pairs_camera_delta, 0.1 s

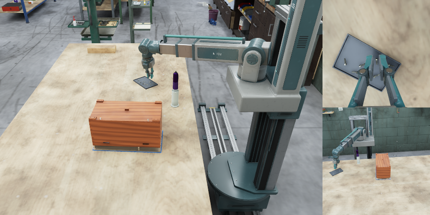R -72 -207 1874, 9 67 73, 94 20 -29, 11. Base. Camera 899, 0 -84 -55

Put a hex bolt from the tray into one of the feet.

position x=+1 y=+19 z=+13 rotation rx=-0.1 ry=-0.8 rz=-1.1
